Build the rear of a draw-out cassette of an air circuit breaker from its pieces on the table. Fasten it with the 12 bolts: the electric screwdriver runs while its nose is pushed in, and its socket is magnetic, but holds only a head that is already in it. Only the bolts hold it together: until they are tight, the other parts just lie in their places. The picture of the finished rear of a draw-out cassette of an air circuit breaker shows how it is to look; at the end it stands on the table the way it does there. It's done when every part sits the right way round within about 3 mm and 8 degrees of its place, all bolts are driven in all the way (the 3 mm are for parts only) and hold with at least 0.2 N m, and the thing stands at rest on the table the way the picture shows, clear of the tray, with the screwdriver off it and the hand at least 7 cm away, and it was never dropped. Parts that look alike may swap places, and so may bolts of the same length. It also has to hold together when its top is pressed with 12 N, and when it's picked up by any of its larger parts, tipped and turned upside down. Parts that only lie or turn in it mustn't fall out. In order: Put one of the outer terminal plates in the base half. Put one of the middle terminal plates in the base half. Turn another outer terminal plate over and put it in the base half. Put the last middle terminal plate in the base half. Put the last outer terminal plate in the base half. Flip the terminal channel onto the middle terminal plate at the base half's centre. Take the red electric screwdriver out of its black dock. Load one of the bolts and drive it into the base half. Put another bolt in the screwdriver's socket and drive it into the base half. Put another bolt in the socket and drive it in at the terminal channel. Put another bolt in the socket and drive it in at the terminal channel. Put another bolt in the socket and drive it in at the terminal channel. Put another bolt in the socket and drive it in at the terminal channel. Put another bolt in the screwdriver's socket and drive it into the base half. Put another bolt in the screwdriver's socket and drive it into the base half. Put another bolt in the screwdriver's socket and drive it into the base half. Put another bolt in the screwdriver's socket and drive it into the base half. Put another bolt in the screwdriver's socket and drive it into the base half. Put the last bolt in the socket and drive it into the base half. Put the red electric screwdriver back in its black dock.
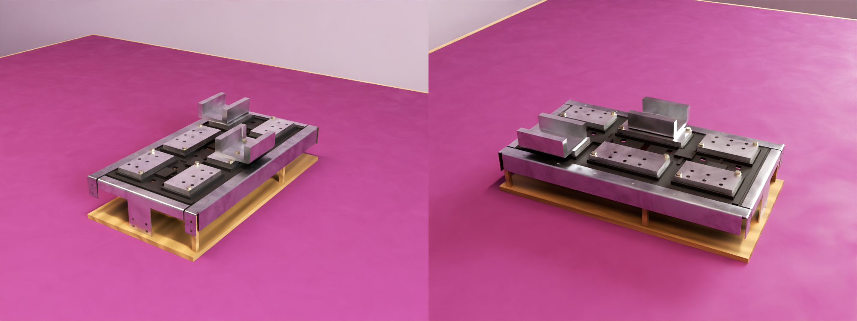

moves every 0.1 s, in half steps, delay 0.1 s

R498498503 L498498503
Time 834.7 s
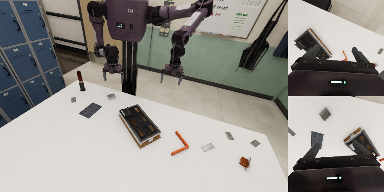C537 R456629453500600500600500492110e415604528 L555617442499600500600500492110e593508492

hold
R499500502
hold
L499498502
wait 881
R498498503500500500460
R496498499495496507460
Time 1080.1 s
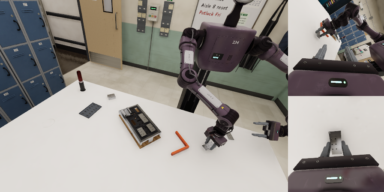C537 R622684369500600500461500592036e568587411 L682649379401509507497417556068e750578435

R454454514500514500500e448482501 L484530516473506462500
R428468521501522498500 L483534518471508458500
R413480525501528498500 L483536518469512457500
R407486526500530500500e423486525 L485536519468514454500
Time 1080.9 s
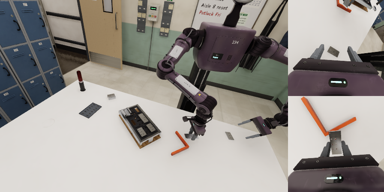C537 R589673377500600500497500600036e537581420 L676665386428569505471463588078e754564433

R407488526500530500500 L490530518478524454500
R405486525500530500500 L490530518480526455500
R407488523500530500500e448474547 L490530518483528454500
R408488524500528500500 L491530516486528454500
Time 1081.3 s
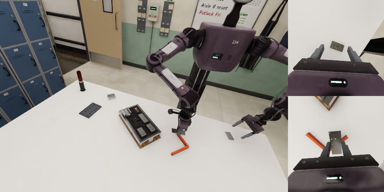C537 R569670383500600500520500598036e522577432 L674672390457590503480487597078e751564428

R408488524500530500500 L491528516489526456500
R408488524502530501500 L493524514491524460500
R408486524500530500500 L495518514494520467500
R408488524500530500500 L498512511495516475500
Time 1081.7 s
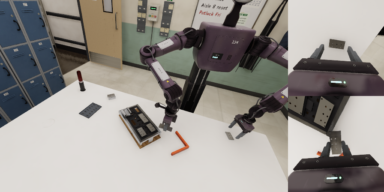C537 R548668388500600500542500591036e512571444 L672678393488599501498499600078e740566415

R408488524500530500500 L500508507497512483500
R409486523500530500500 L501504506500506490500
R411486524499530502500 L501502503501504496500
R410486526501530503500 L502500501
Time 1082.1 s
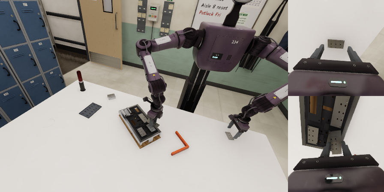C537 R527666393500600500562500578036e506566455 L671680394500600500506500600078e732568409

R411488524500528500500
R412488522500528500500
R422494522500526500500
R436502519499522502500
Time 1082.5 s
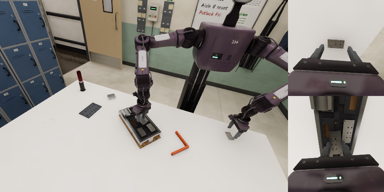C537 R507664398500600500578500562036e503561463 L671680394500600500507500600078e732568409

R458516512499514502500
R478526507500508500500
R494526505502504501500
R501518503
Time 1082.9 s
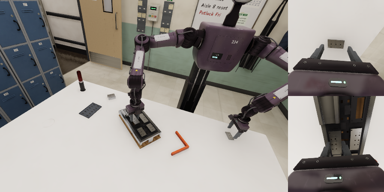C537 R498669400500600501584500554036e503561465 L671680394500600500506500600078e732568409

R503508502
hold
hold
hold
hold
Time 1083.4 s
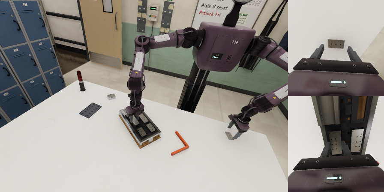C537 R498671400500600501584500554036e503563464 L671680394500600500506500600078e732568409

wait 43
R502498501
R504504498498500499500
R507510497
R506508499497500501500
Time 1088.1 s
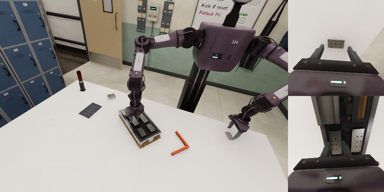C537 R499672400500600500584500554036e503563463 L671680394500600500506500600078e732568409

R503502499
R502500504
R502500504
R502500501
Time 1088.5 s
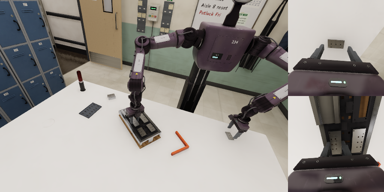C537 R499673400500600499584500554036e503563463 L671680394500600500506500600078e732568409

R502500501
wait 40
R503498502500500500514
R503498502500500500510
hold
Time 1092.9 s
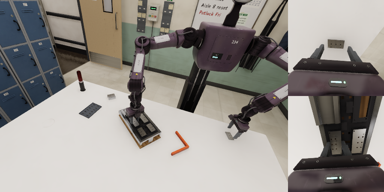C537 R499674400500600500584500554036e504564463 L671680394500600500506500600078e732568409

R502498501
hold
hold
hold
hold
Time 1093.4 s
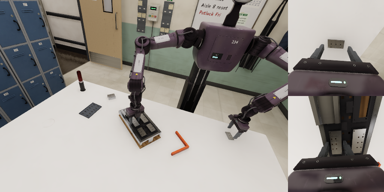C537 R499674400500600500584500554046e504564463 L671680394500600500506500600078e732568409

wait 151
R502496501500500500497
hold
hold
hold
R502498501500500500497
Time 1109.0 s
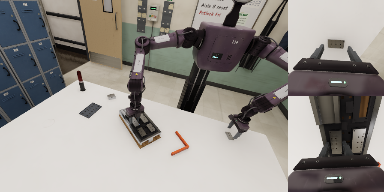C537 R499674400500600500584500554043e504564463 L671680394500600500506500600078e732568409

hold
R503498502499500502497
hold
R501498503500500500497
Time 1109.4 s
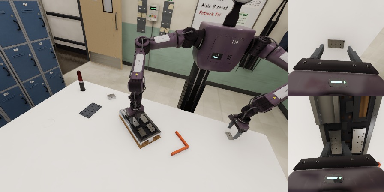C537 R499674399500600499584501554037e504564463 L671680394500600500506500600078e732568409

hold
R502498501
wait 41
R503498502500500500509
hold
hold
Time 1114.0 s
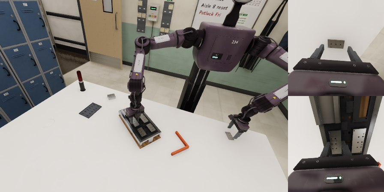C537 R499674399500600500584500554036e504564463 L671680394500600500506500600078e732568409

hold
hold
hold
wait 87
R502492501 L502506501
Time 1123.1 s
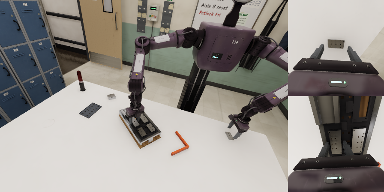C537 R499674400500600500584500554045e504564463 L671680394500600500506500600078e732568409

R501474503 L503520502500498500500
R501458503 L503530502499496497500
R501450503 L503532502
R502454501 L502528501
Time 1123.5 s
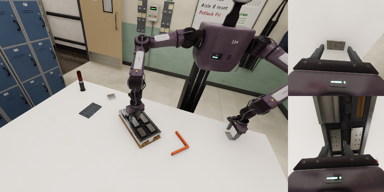C537 R499667400500600499584500554045e503562465 L672685394501600500505500600078e730570408

R502466501 L503522502
R502478501 L503512502
L502504501
hold
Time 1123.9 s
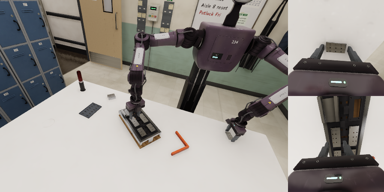C537 R499661399500600499584500554045e502559467 L672689394501600500505500600078e729573408

L501500503500500500460
L501500503500500500460
L502500501499500502460
L502498501
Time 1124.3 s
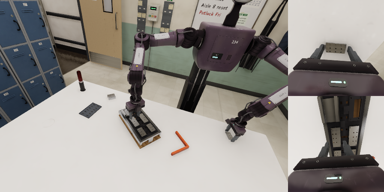C537 R499661399500600500584500554045e502559467 L672689394501600500505500600073e729573408

L503498502500500500460
L502498501500500500490
L502498501500500500490
L501498503500500500490
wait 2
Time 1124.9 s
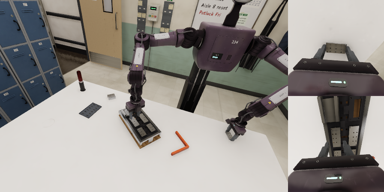C537 R499661399500600500584500554045e502559467 L672689394501600500505500600065e729573408

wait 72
R503498502500500500531
R515498506 L502488501e499488494
R532498510 L502470501
R550500515500502500500 L498452499500498500500
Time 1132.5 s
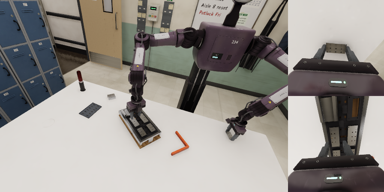C537 R501661400500600500584500554045e502559467 L672687394501600500505500600065e729572408

R568500517500504500500 L492442494500496500500
R581500519500504500500 L470446480500486500500
R591500523500504500500 L443456463500476500500
R595502524500504500500 L426466452500470500500
